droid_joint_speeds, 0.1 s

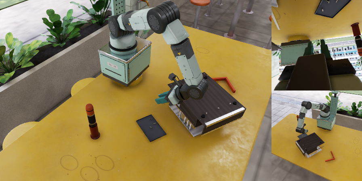R joints 24 57 11 92 -22 81 -4, 339 -182 144, -75 -4 -66, 7 -100 -2, 26. Camera 673 -879 911, -42 60 -68, 82 57 0

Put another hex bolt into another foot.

[-0.02, -0.07, 0.00, 0.26, -0.43, -0.49, -0.24, 0.72]
